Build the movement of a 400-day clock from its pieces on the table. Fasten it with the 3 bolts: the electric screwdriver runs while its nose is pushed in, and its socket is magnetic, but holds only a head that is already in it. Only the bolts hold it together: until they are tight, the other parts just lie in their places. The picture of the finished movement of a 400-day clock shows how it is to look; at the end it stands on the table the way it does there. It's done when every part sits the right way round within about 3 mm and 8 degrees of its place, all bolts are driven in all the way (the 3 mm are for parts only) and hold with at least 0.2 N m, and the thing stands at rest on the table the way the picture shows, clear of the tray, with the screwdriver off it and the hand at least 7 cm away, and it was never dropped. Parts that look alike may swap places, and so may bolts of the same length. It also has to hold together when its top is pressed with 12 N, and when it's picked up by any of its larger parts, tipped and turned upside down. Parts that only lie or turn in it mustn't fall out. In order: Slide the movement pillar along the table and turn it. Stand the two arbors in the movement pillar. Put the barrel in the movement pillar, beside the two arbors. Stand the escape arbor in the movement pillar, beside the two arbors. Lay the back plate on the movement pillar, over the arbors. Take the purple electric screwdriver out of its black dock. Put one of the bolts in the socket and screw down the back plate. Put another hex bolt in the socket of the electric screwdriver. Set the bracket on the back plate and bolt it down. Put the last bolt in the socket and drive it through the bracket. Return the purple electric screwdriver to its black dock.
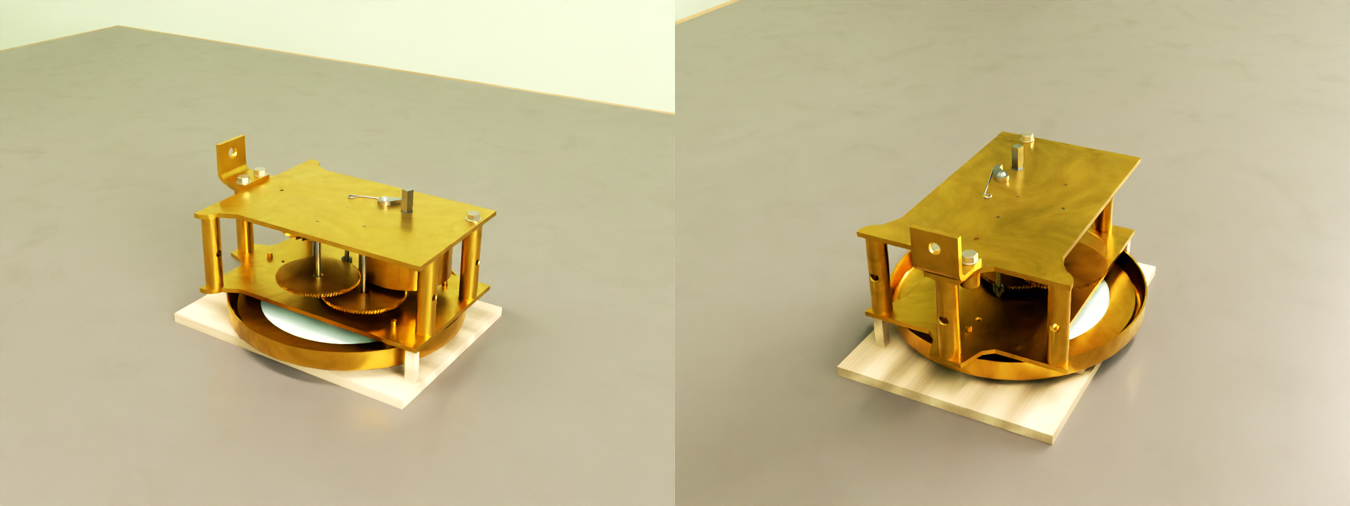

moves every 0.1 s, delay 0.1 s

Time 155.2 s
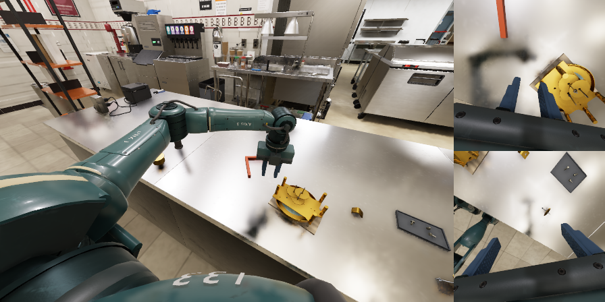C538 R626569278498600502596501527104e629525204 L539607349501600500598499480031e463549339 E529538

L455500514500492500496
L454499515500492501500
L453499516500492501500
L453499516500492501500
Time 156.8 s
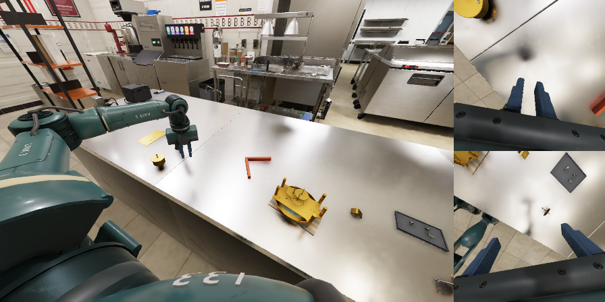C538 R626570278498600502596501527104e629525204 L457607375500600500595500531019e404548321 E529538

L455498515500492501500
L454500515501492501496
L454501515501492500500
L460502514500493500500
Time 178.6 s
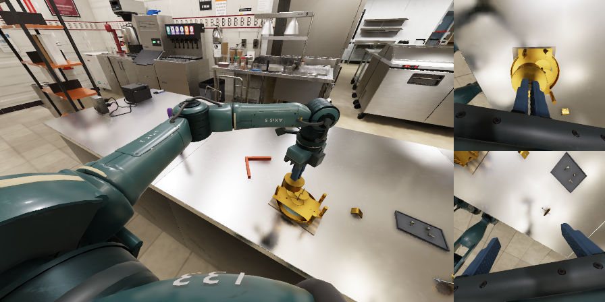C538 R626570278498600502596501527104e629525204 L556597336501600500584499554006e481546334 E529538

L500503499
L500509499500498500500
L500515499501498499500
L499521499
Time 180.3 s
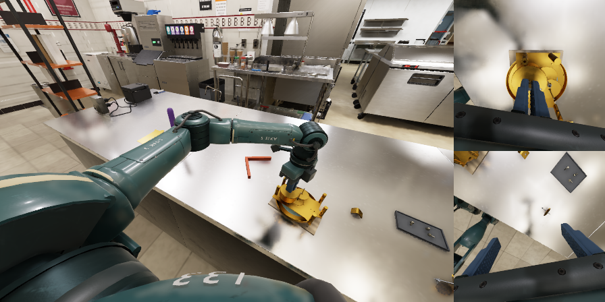C538 R626570278498600502596501527104e629525204 L556611336502600501583498556006e480554334 E529538

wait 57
L500501500
L499502500
L500502501
L502500502
L503501502
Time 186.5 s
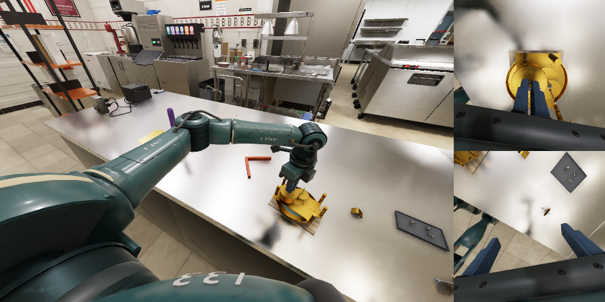C538 R626570278498600502596501527104e629525204 L556612336502600501583498556006e480554334 E529538

hold
L500502500
hold
hold
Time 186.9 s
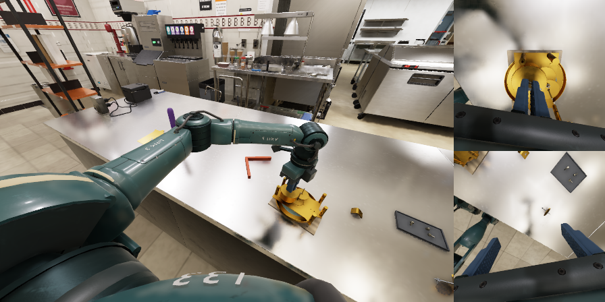C538 R626570278498600502596501527104e629525204 L557612337502600501583498556006e481554334 E529538

L500503500
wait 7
L499502500
L499500500
L500498500
hold
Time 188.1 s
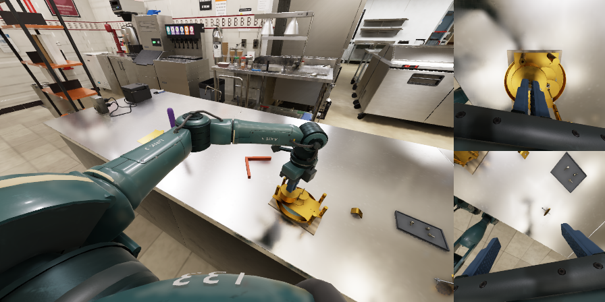C538 R626570278498600502596501527104e629525204 L557612337502600501583498556006e481554334 E529538

L500498500
L500500500
L500502500
L500502500
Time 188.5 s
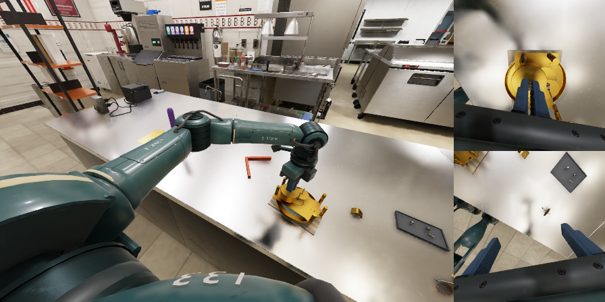C538 R626570278498600502596501527104e629525204 L557612337502600501583498556006e481554334 E529538

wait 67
L500500500
L500499500
L500498500501499500500
hold
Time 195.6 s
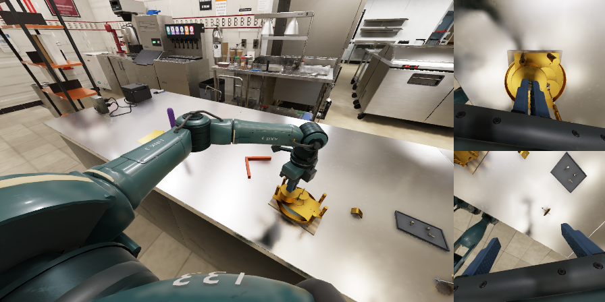C538 R626570278498600502596501527104e629525204 L557612336502600501583498556006e481554334 E529538

L500500501
L500502501
hold
hold
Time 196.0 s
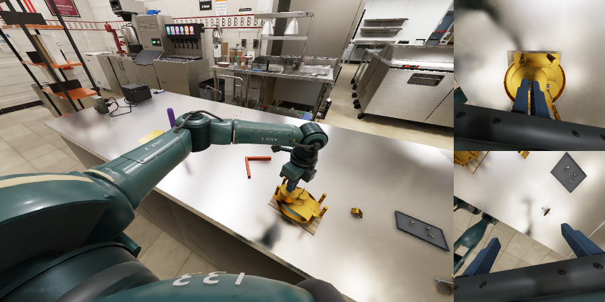C538 R626570278498600502596501527104e629525204 L557612337502600502582497557006e481554334 E529538

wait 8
L500500499
L500501499
hold
hold
hold
hold
hold
hold
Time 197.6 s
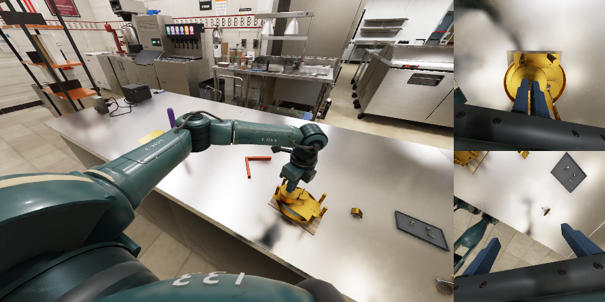C538 R626570278498600502596501527104e629525204 L557613337502600502582497557006e481554334 E529538

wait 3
L500501499500500500514
L500501499500500500508
hold
hold
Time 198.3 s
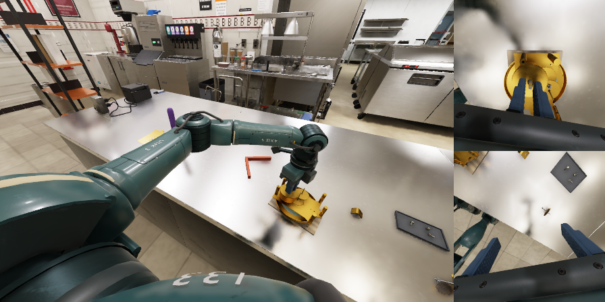C538 R626570278498600502596501527104e629525204 L557613336502600503582497557014e481554334 E529538

hold
hold
L500499501
L500498501
L500495501
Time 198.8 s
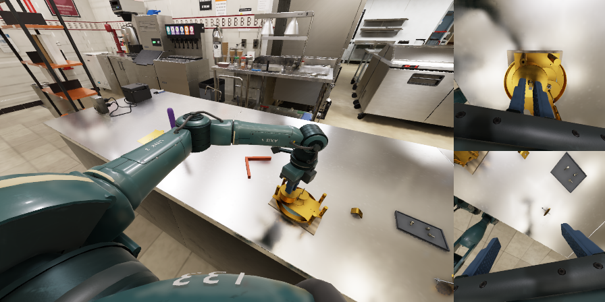C538 R626570278498600502596501527104e629525204 L557613336502600502582497557014e481554334 E529538

L500491501
L500486501
L500481500
L499482500
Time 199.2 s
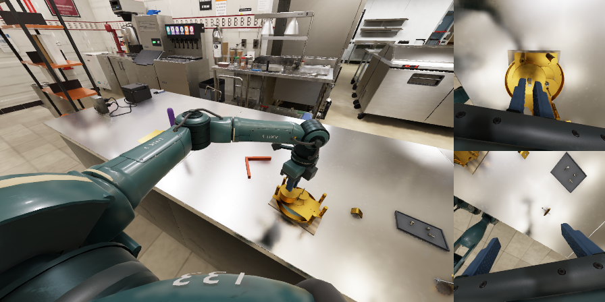C538 R626570278498600502596501527104e629525204 L557609337502600502582497557014e481552334 E529538

L499488499
L500494499
hold
hold
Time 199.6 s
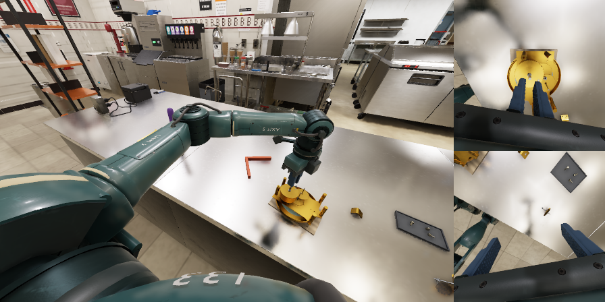C538 R626570278498600502596501527104e629525204 L556603337502600502582497557014e480550335 E529538

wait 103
E494500
E473500
E442500
E408500
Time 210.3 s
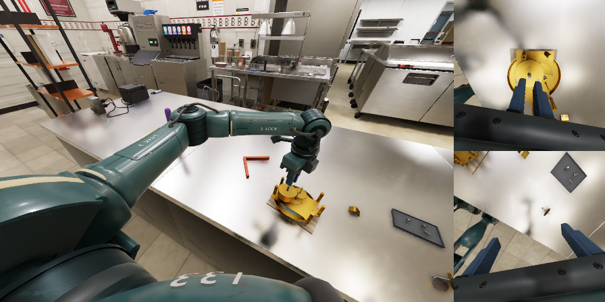C538 R625570282498600501595501530104e630525208 L553603338502600502580497560014e477550334 E527538

E381500
E365500
E364500
E377500
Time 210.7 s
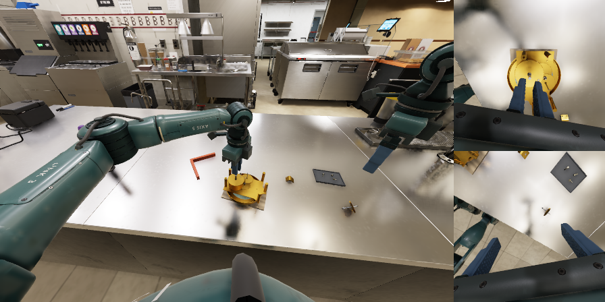C538 R589570331498600501572501569104e626525267 L500603350500600503546497589014e434550312 E501538

E403500
E438500
hold
hold
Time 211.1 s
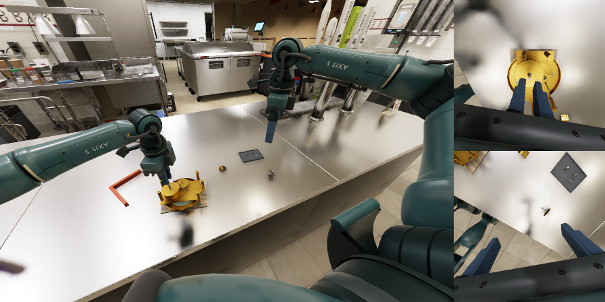C538 R534570359498600500534501594104e596525319 L446603336499600503501497600014e404550273 E474538

hold
hold
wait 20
R500501500500501500486
R500502500500502501500 L500499500
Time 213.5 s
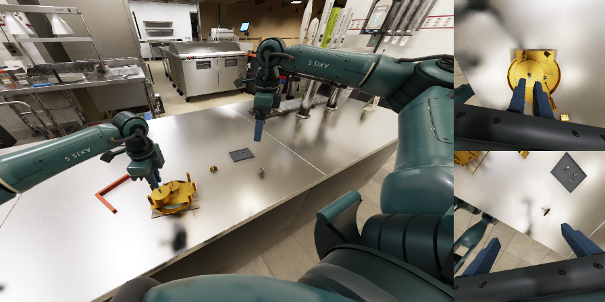C538 R529570360498600500529501596104e592525322 L442603334499600503497497600014e402550269 E472538

R502505501499506502475 L499496500
R505510503498513504500 L499492499500499500500
R507516505496520506480 L496488496501498500500
R510521507493528508500 L489485491502497500500
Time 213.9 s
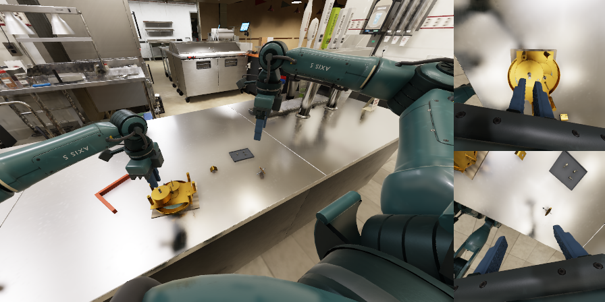C538 R530572361495600498539504592077e594527322 L441602333499600503496497600014e402549269 E472538

R512524507491532509482 L480483485503496501500
R512526508490534508500e514512492 L472483479503495502500
R512526508489534508481 L467483475504494502500
R512527509488533508500 L464484474504493502500
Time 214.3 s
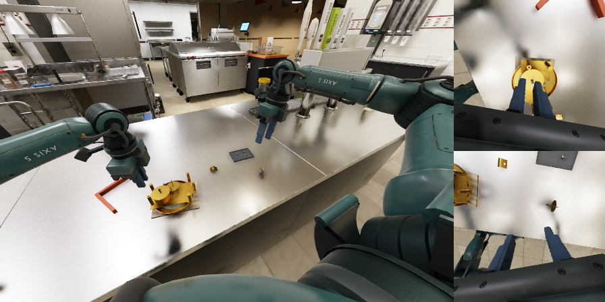C538 R534583364480598492574521564050e600533319 L433595327497600507490493599014e393546261 E472538

R513527509486533507482 L463485473504493502500
R513527510484532506500 L463484472504493502500
R512526510483531505485 L462484471504493501500
R512525510482531504500 L462483472504493501500
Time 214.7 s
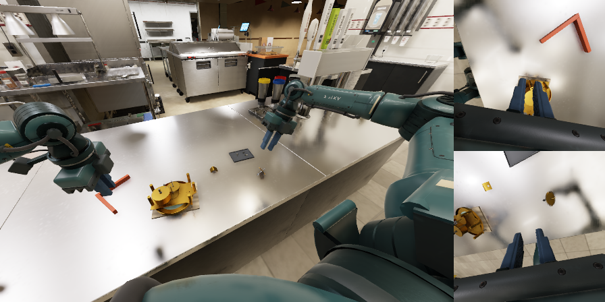C538 R540595368464592485591538514023e603539317 L417588315493599514480485597014e381543245 E472538

R512524510481531504497 L463482472505493501500
R512524510479530504500 L463483472505493501500
R512525510477529504500 L464484472504493501500
R513526510475529503500e486508512 L465485472504493501500
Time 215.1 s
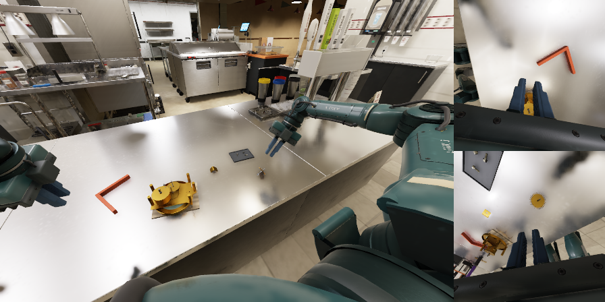C538 R545606372450584479583539460011e602543318 L401580302490597520470477593014e373542226 E472538

R512525509476527502500 L465485472505493501500
R507524507479522501500 L465485472505493501500
R503522505483516501500 L467486474504493501500
R498516502490510500500 L472488479504494501500
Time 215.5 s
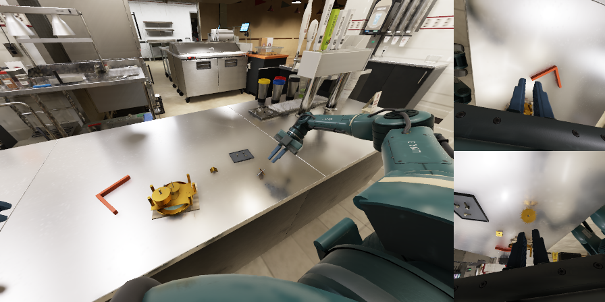C538 R549617376437573473557520420011e595549324 L386574289486595526461470587014e371542206 E472538

R496510499496505500500 L478490485503496501500
R496505498 L487494491502498500500
R498503499 L494497496501499500500
R499502500 L498499498
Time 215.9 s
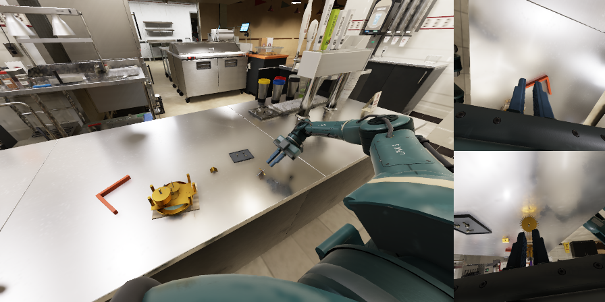C538 R548622376434570472549512413011e593552325 L376570282484594530456466583014e372542196 E472538

hold
L500500500
hold
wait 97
R499502500
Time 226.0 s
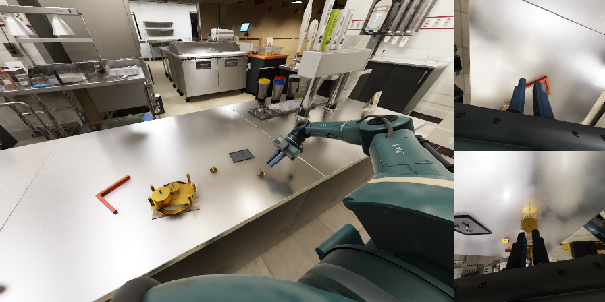C538 R548623376434570472549512414011e593552325 L375570282483594530456465583014e372542195 E472538

R498504499
R494509498500501500500
R490514496
R488514495499501501500
